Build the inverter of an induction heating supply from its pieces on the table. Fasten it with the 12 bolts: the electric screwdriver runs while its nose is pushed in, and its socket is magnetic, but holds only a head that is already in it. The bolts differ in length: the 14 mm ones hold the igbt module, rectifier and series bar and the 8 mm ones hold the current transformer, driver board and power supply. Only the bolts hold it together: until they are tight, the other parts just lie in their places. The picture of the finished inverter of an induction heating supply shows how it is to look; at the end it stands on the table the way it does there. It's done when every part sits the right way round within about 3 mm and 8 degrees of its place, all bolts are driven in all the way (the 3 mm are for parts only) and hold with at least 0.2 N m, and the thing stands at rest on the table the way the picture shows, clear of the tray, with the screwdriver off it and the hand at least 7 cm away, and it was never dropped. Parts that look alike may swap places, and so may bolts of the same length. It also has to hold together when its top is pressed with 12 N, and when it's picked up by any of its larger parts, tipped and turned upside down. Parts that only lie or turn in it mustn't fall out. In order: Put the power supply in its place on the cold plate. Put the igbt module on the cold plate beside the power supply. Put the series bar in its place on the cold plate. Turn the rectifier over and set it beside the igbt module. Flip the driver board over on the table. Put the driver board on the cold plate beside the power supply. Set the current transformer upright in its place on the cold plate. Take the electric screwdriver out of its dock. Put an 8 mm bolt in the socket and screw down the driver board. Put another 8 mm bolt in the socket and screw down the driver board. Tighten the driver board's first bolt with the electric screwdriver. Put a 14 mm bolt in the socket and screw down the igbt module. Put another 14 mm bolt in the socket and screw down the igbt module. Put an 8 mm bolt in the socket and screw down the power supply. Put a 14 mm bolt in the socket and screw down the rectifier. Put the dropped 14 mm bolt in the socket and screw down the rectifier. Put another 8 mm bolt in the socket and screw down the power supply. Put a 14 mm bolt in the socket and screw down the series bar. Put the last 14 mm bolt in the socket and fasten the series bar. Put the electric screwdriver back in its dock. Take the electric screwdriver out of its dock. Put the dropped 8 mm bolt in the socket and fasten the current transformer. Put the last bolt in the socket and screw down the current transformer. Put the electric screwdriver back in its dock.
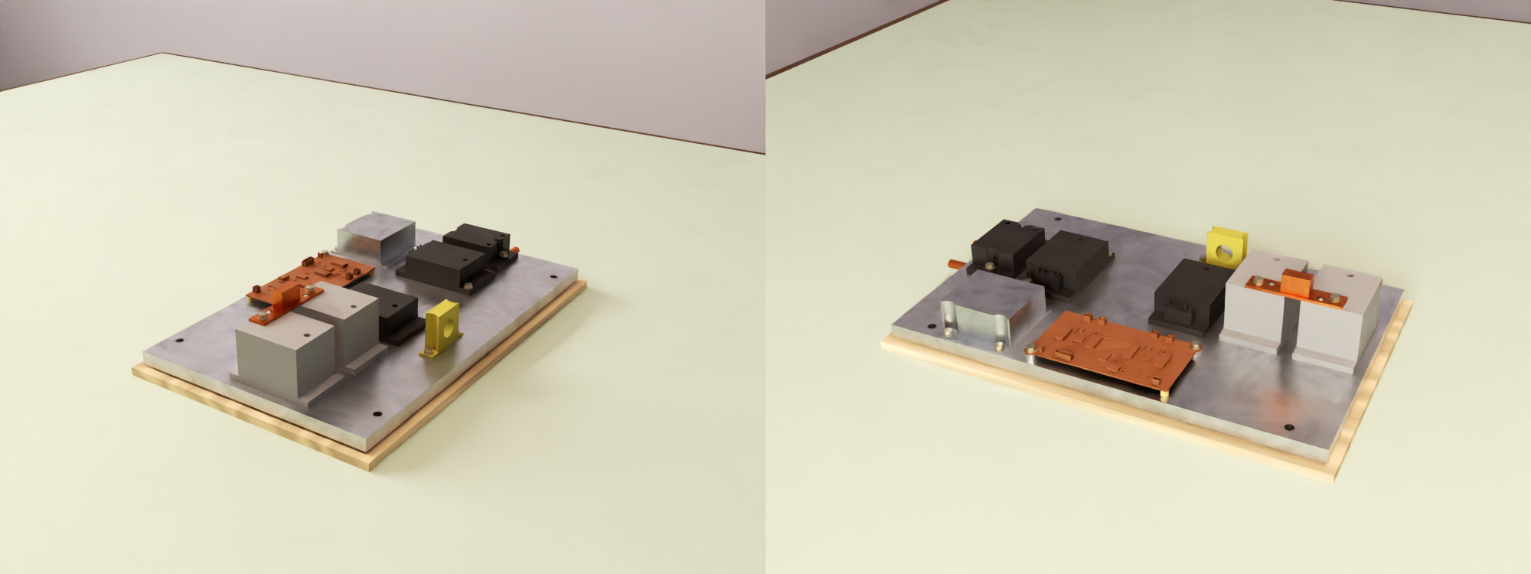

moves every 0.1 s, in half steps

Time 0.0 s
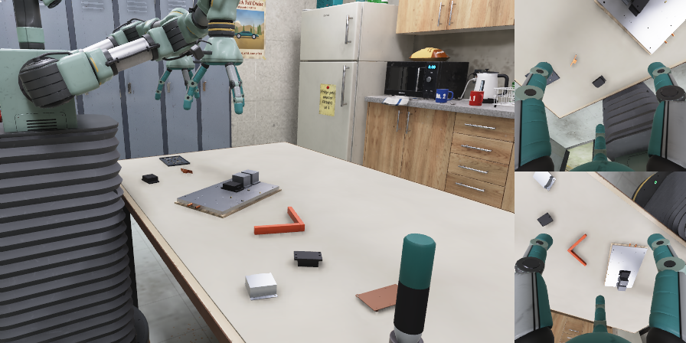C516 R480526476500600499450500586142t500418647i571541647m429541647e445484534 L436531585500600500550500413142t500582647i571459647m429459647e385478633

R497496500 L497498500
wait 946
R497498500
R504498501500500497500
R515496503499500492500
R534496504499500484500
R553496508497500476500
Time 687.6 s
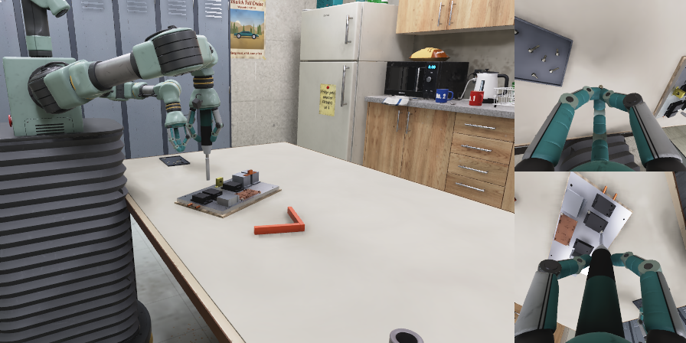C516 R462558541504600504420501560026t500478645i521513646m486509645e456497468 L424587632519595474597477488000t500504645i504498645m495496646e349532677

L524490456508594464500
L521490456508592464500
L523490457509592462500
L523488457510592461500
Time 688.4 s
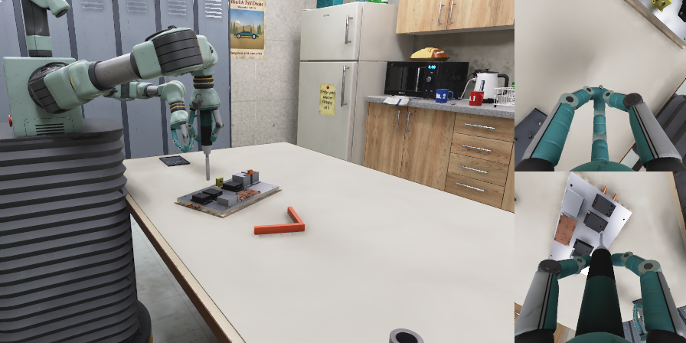C516 R462558541504600504420501560026t500478645i521513646m486509645e456497468 L432583617524589461519456412000t500504645i504498645m495496646e356531674

L522488459512586455500
L522488459512582455500
L520488465513574458500
L516490470509564462500
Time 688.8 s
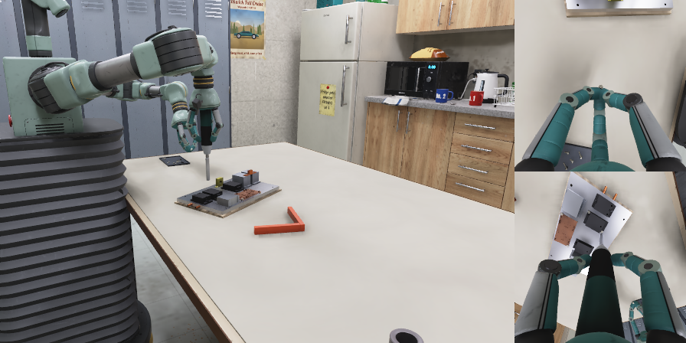C516 R462558541504600504420501560026t500478645i521513646m486509645e456497468 L436582611526586455468464412000t500504645i504498645m495496646e360531672

L512492476508548471500
L507494483505534479500
L502496490
hold
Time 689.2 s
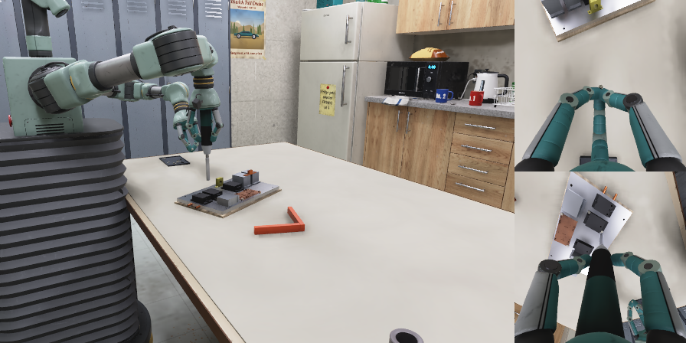C516 R462558541504600504420501560026t500478645i521513646m486509645e456497468 L438581608527584453446472421000t500504645i504498645m495496646e362532671

Ri465477473
hold
Rm533481471
hold
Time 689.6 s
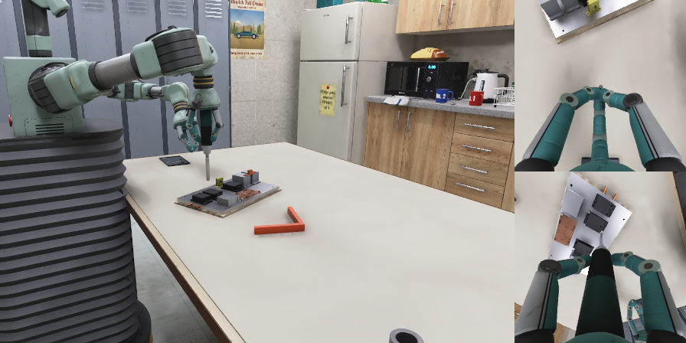C516 R462558541504600504420501560026t500478645i521513646m487509645e456497468 L438581607527584452444473422000t500504645i504498645m495496646e362532671

Ri464478473
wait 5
L497498500500502500500
hold
hold
L498496499
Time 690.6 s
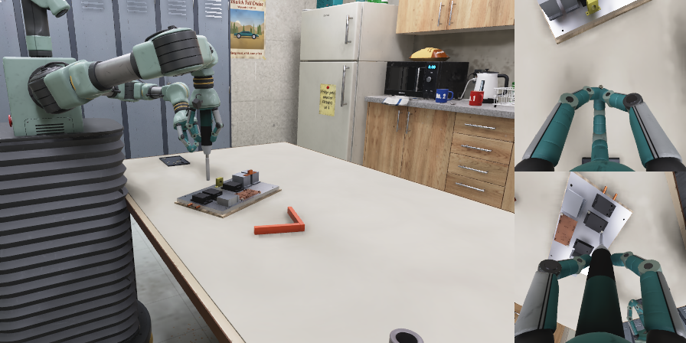C516 R462558541504600504420501560026t500478645i521513646m487509645e456497468 L438581607526584452443473422000t500504645i504498645m495496646e362532671

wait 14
R497492500
R497488500
R494480508504496501500
R493474517508492503500
